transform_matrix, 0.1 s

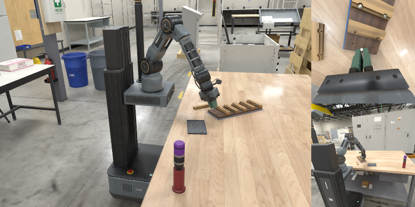R 468 -191 64, 36 14 -92, 85 -47 26, 6. Base. Camera 471 -1516 616, -23 89 -38, 97 24 -3
matrix: 0.393 0.846 0.361 0.468 0.873 -0.466 0.141 -0.191 0.287 0.260 -0.922 0.064; gripper: 0.006
base: 0.000 0.000 0.000

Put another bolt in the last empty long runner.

matrix: 0.604 0.723 0.336 0.475 0.705 -0.681 0.199 -0.168 0.372 0.117 -0.921 0.065; gripper: 0.000
base: 0.000 0.000 0.001
